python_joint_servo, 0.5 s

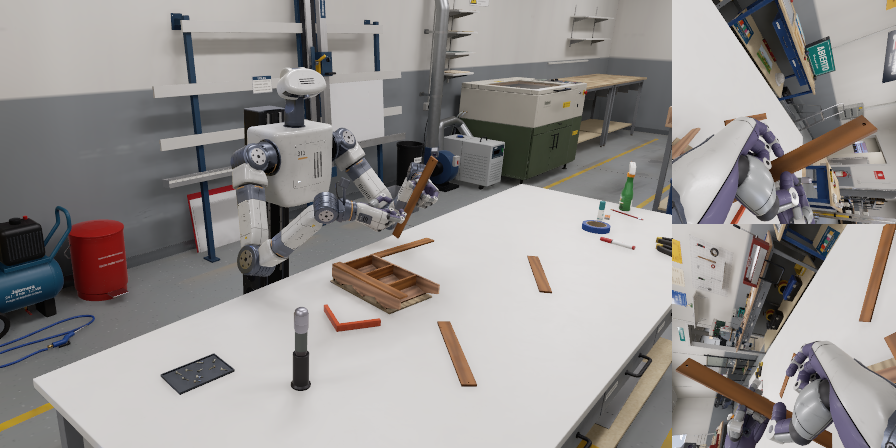R joints 27 20 -7 113 67 -60 91, 581 -83 305, 10 98 15, 90 -3 -43, 23, tips 17 21 106, 17 73 108, 6 44 74, -10 41 66, -21 40 59. L joints 36 15 -20 111 53 -56 104, 594 -5 333, 11 -98 15, -90 -3 43, 11, tips 17 -29 106, 18 -65 107, 6 -45 63, -10 -43 56, -22 -41 51. Torso joints 630. Base. Camera 1551 -1438 815, -63 70 -33, 74 67 3
right.servo_j([0.470, 0.346, -0.119, 1.972, 1.162, -1.051, 1.583])
right.gripper.move(0.023)
right.move_thumb(0.017, 0.021, 0.106)
right.move_index(0.017, 0.073, 0.108)
right.move_middle(0.006, 0.044, 0.074)
right.move_ring(-0.010, 0.041, 0.066)
right.move_little(-0.021, 0.040, 0.059)
left.servo_j([0.625, 0.267, -0.353, 1.941, 0.926, -0.977, 1.809])
left.gripper.move(0.011)
left.move_thumb(0.017, -0.029, 0.106)
left.move_index(0.018, -0.065, 0.107)
left.move_middle(0.006, -0.045, 0.063)
left.move_ring(-0.010, -0.043, 0.056)
left.move_little(-0.022, -0.041, 0.051)
torso.move(0.630)
base.move(0.000, 0.000, 0.000)

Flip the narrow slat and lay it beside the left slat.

right.servo_j([0.489, 0.256, -0.199, 1.982, 1.021, -1.041, 1.645])
right.move_index(0.017, 0.073, 0.107)
left.servo_j([0.625, 0.265, -0.354, 1.943, 0.920, -0.978, 1.812])
left.gripper.move(0.000)
left.move_thumb(0.019, -0.045, 0.098)
left.move_index(0.020, -0.050, 0.099)
left.move_middle(0.006, -0.044, 0.064)
left.move_ring(-0.011, -0.043, 0.056)
left.move_little(-0.021, -0.041, 0.052)
